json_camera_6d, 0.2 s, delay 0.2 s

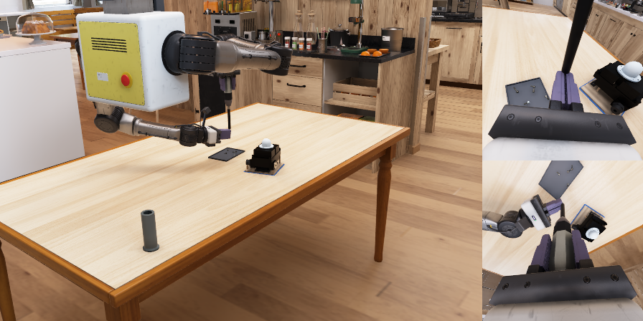R -54 -300 2050, 3 94 34, 95 -14 28, 30. L -58 -111 2112, 88 -6 47, 47 29 -83, 1. Base. Camera 733, -3 -94 -34
{"right": {"position": [-0.054, -0.300, 2.050], "rotation": [-0.311, -0.318, 0.896, 0.950, -0.135, 0.281], "gripper": 0.030}, "left": {"position": [-0.058, -0.111, 2.112], "rotation": [0.083, -0.955, -0.285, 0.468, 0.289, -0.835], "gripper": 0.001}, "base": [0.000, 0.000, 0.000]}

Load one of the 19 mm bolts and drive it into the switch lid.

{"right": {"position": [-0.055, -0.301, 2.050], "rotation": [-0.539, -0.280, 0.795, 0.842, -0.212, 0.496], "gripper": 0.000}, "left": {"position": [-0.058, -0.112, 2.111], "rotation": [0.083, -0.955, -0.285, 0.467, 0.290, -0.835], "gripper": 0.000}, "base": [0.000, 0.000, 0.000]}
